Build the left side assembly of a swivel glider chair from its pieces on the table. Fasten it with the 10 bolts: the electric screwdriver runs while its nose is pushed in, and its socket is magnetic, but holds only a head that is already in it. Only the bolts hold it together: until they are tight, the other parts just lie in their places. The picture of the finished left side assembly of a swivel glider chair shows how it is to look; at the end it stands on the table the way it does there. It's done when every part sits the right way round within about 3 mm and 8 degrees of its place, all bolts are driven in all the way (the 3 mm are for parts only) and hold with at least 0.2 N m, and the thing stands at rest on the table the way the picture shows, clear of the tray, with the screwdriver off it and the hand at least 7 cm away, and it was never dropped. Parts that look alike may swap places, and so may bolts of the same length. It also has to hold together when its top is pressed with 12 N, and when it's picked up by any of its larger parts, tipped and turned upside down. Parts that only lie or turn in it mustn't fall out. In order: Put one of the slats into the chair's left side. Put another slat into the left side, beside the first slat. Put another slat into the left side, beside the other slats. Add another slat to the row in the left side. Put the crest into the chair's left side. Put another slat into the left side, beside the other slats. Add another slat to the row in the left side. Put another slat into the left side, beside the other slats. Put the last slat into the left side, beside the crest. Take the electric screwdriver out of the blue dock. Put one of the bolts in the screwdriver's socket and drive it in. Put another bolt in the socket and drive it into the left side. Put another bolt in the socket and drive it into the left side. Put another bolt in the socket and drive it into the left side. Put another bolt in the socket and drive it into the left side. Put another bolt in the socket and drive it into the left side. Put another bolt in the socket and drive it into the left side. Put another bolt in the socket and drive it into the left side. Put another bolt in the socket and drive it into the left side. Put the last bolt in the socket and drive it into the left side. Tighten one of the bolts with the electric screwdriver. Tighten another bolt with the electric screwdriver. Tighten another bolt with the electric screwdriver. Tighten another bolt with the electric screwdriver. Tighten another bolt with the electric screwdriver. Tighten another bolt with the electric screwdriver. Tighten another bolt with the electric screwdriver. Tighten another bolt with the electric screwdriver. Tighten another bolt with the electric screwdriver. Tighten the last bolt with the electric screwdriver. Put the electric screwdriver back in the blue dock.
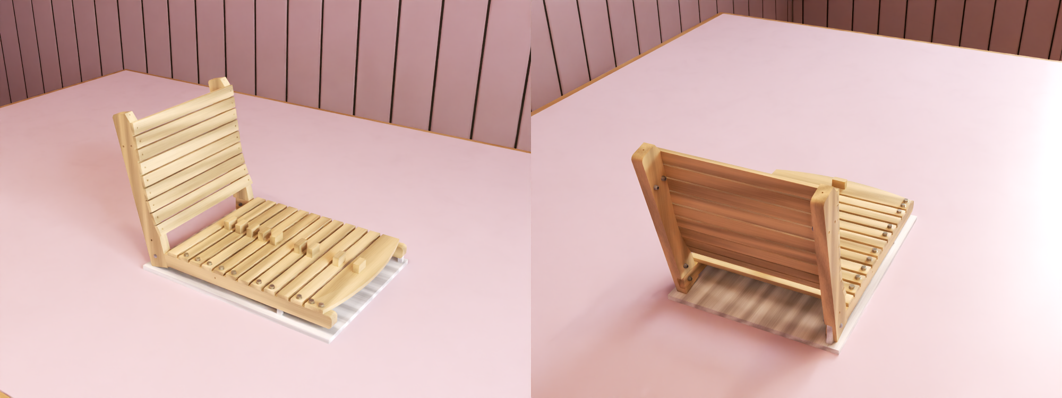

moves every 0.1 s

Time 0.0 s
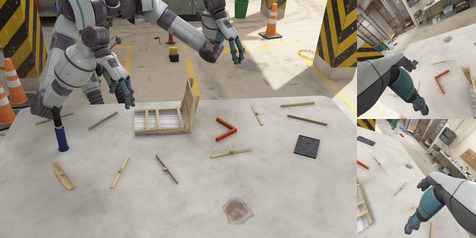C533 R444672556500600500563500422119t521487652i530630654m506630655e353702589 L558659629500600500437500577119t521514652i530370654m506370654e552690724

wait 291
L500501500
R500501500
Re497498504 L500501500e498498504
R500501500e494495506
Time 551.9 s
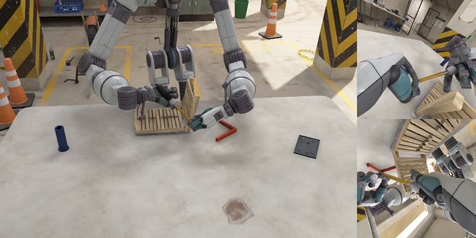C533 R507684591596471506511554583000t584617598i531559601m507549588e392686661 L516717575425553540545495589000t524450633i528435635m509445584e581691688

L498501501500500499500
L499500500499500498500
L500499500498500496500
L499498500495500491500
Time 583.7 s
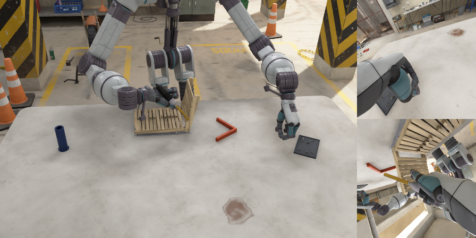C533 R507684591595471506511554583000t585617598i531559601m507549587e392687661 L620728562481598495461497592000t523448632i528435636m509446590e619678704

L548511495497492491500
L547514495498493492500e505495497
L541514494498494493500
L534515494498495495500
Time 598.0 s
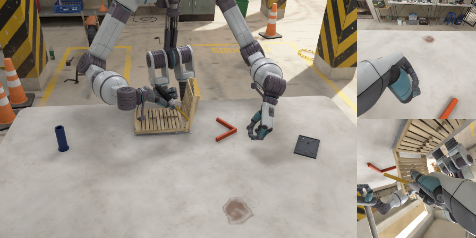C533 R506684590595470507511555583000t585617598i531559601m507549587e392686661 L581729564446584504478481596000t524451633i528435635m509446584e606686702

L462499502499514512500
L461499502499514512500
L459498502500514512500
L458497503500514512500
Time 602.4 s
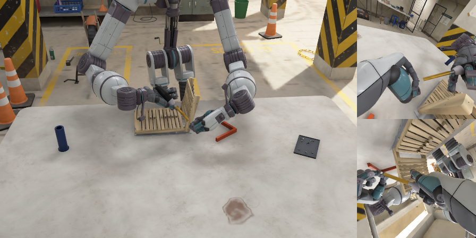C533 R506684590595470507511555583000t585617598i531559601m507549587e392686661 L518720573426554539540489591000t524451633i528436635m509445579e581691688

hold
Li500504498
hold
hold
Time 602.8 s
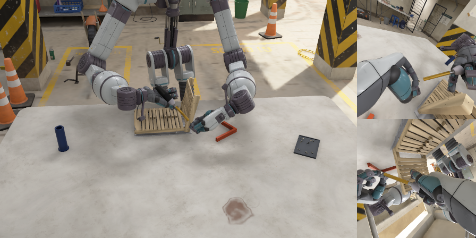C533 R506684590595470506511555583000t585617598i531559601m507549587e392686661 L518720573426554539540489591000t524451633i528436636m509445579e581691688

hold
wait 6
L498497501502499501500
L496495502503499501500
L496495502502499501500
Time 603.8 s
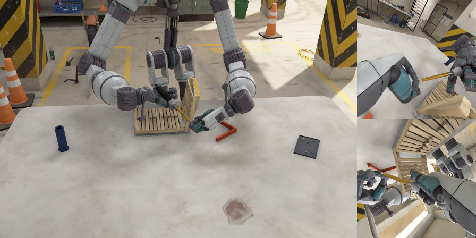C533 R506684590595470506511555583000t585617598i531559601m507549587e392686661 L517719574425553540539487591000t524451633i528436636m509445579e581691688

L497496502
L498497502
L498497501
L498498501
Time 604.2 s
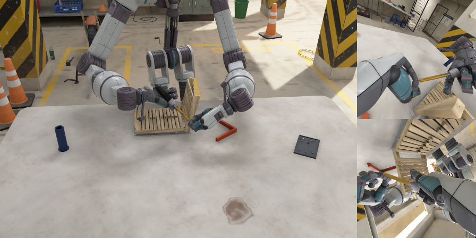C533 R506684590595470507511555583000t585617598i531559601m507549587e392686661 L516717574424552540539487591000t524451633i528436636m509445579e581691689

L498498501
L498498500
L498499499
L498499501
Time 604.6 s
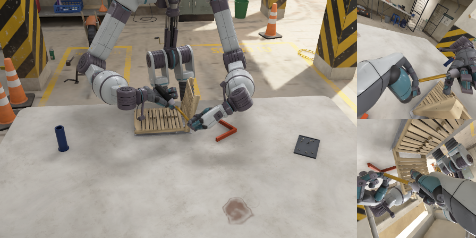C533 R506684590595471506511555583000t585617598i531559601m507549587e392686661 L515717574424552540539487591000t524451633i528436636m509445579e580691688

L498499502
L498500502
L498500501
L497500500499500498500
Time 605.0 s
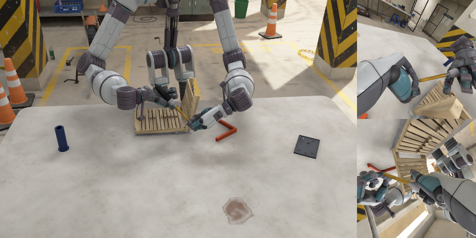C533 R506684590596471506511555583000t585617598i531559601m507549587e392686661 L515717575424552540539487591000t524451633i528436636m509445579e580692689

L497499500498500496500
L498497501496500492500
L498496501494500489500
L498494501493501487500
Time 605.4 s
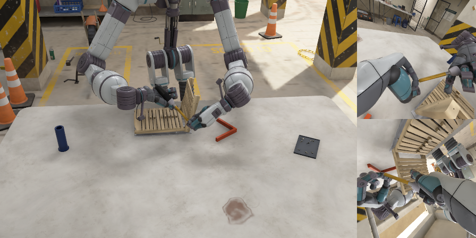C533 R506684590596471506511555583000t585617598i531559601m507549587e391686661 L515717575431562537537488592000t524451633i528435636m509445579e582691690

L498494501493501488500
L497494501495500491500
L497495502497500495500
L497495502
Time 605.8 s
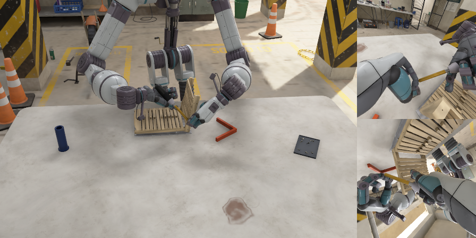C533 R506684590596472506511555583000t585617598i531559601m507549587e391686661 L515716575440573532536489593000t524450633i528435636m509445579e585691690

L497495501
L497497501t501497498i501504497m500500501
L497498500t500499500i501505497m500500503
hold
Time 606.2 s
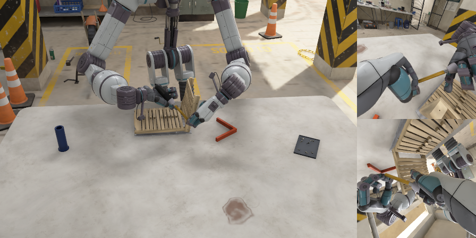C533 R506684590596471506511555583000t584618598i531559601m507549587e391686661 L515715575440574532536489593000t524449632i528434636m509445580e585691690

L498498501t501498499i501506497
Lt501497498i501506496
Lt501496498i501507496m500500499
Lm500500498
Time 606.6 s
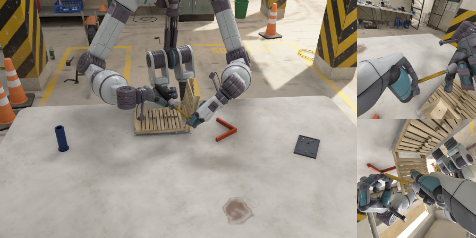C533 R506684590596471506511555583000t584618598i531559601m507549587e391686661 L515715575440574532536489593000t524449632i528435636m509445581e585691690

hold
Li501506496
L499499501t501497499i501505497m500500499
L500501500t501498499i501504497
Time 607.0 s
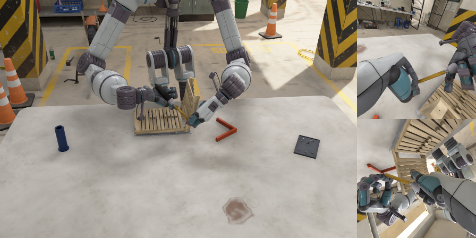C533 R506684590596472506511555583000t584618598i531559601m507549587e391686661 L515715575440574532536489593000t524449633i528435636m509445579e585691690

L502503499t501499500i501503498m500500501
L503503499m500500503
L504504499t500500499m500501504
L507506497t500501500i500502499m500501505
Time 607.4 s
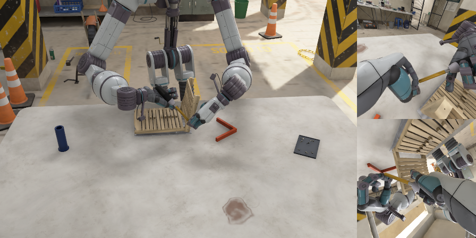C533 R506684590595471506511555583000t585617598i531559601m507549587e392686661 L516717574440573532536490593000t524449633i528435636m509445582e585690690

L508507496m500501505
Li500500499m500500504
Lm500500503
hold
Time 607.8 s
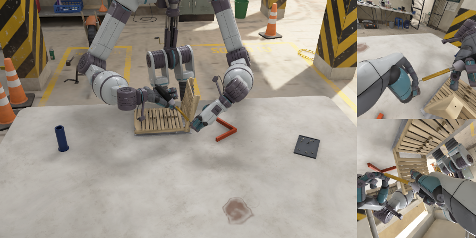C533 R506684590595470506511555583000t585617598i531559601m507549587e392686661 L518719573440573532536490593000t524450632i528435635m509446588e586690690

L500500500i500501500m500500502
hold
hold
L501502499t500502501i500498500m500500502
L503503498i500497500m500500503
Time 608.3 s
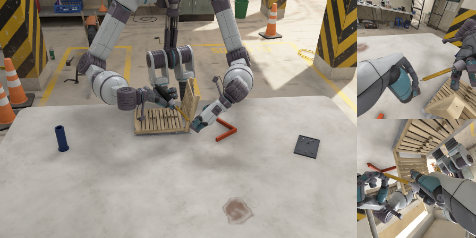C533 R506684590595470507511555583000t585617598i531559601m507549587e392686661 L519719573440573532536490593000t524451633i528434636m509446590e586690689

L506502496t500506501i499493500
L507501496t500507500i499492500m499500502
L505500498
Lm500500501
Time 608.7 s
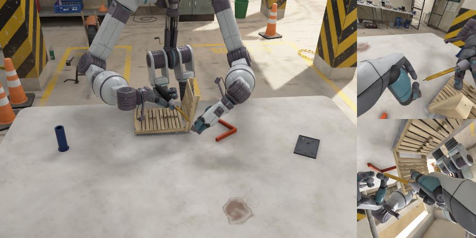C533 R506684590595470506511555583000t585617598i531559601m507549587e392686661 L521720572440573532536490593001t524458633i527426636m508446593e586689689

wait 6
L500500500
hold
hold
hold
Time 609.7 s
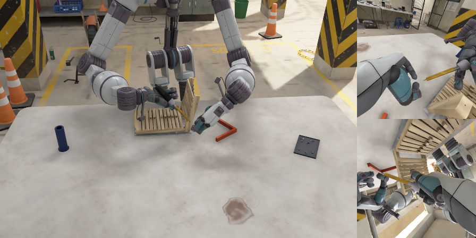C533 R506684590595470506511555583000t585617598i531559601m507549587e392686661 L521720572440573532536490593002t524458633i527425636m509446593e586689689

hold
hold
hold
hold
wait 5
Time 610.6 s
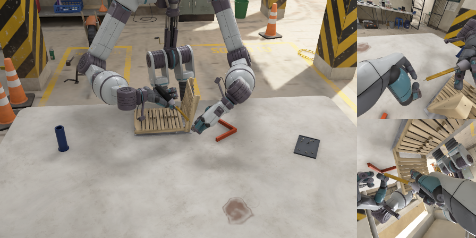C533 R506684590595470506511555583000t585617598i531559601m507549587e392686661 L521720572440573532536490593002t524458633i527425636m509446593e586689689

hold
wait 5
R499499500 L501500500
R497497502 L503499498
R494493506500500502500 L509497496500499500500
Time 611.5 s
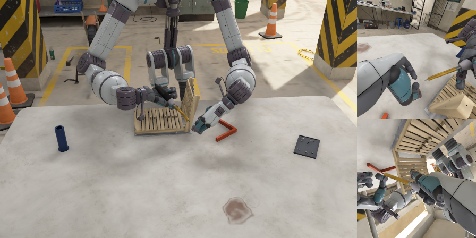C533 R505683591595471506511555583000t585617598i531559601m507549587e392686661 L522719571440573532536490593002t524458633i527425636m509446593e587689688

R490489513501499504500 L518495495501496499500
R488487521502498507500e480490508 L527496496502493498500
R491489530504497512500 L533500497503488497500e522497510
R495494534506495515500 L535503498504484497500
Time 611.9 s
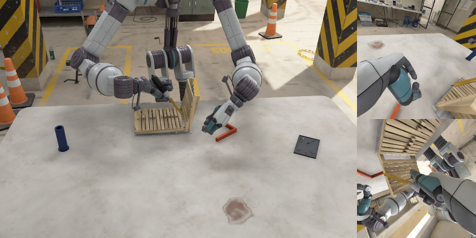C533 R501679601598483508502551586000t585617598i531559601m507549587e383682664 L534719569439574526523485596002t524458633i527425636m509446593e592688690

R499497533506494516500 L534501499504482497500
R502500530506494517500 L531502500505482496500
R503501528506494517500 L529502500505482496500
R503502527506494517500 L528502499504482496500
